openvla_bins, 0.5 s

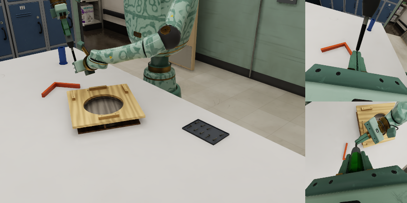R -377 -302 1398, 23 95 20, 30 13 -95, 30. L -335 -152 1422, -59 8 81, 76 -31 58, 2. Base. Camera 1402, 0 -89 -46

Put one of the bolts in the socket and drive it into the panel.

130 135 129 128 128 128 36 128 128 128 128 128 128 0 128 128 128
